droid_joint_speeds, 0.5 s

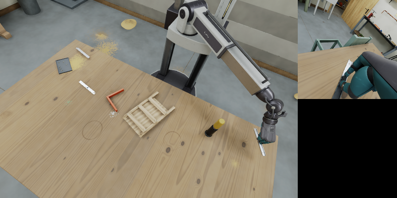R joints -60 81 262 -26 -49 44, 507 708 82, 3 2 -100, 88 48 3, 0, tips 15 35 122, 16 63 122, 7 32 70, -8 29 64, -17 31 56. Torso joints 660. Base. Camera 1120 234 943, -50 -21 -84, -50 86 7

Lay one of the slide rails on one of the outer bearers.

[0.08, 0.17, -0.072, -0.13, -0.32, 0.30, 1.00, 0.000, 0.000, 0.000, 0.000, 0.000, 0.000, 0.000, 0.000, 0.000, 0.000, 0.000, 0.000, 0.000, 0.000, 0.000, 0.000, 0.000, 0.000, 0.000]
